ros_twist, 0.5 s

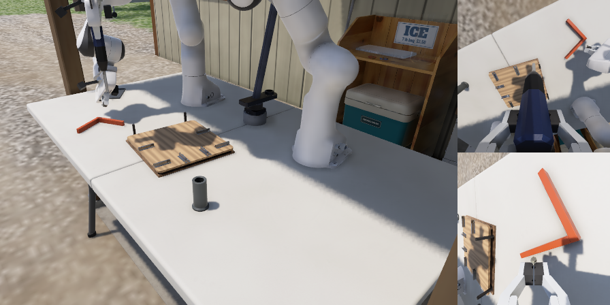R 485 -399 82, 32 58 -75, 4 -80 -60, 2. L 549 -162 399, 1 -1 -100, -37 -93 0, 33. Camera 945 966 587, -56 -67 -48, -77 64 0

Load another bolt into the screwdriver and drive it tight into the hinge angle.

right_twist: {linear: {x: 0.039, y: 0.117, z: 0.037}, angular: {x: -0.01, y: -0.50, z: 0.50}}
right_gripper: {position: 0.000}
left_twist: {linear: {x: 0.000, y: 0.000, z: -0.001}, angular: {x: 0.00, y: 0.00, z: 0.00}}
left_gripper: {position: 0.000}
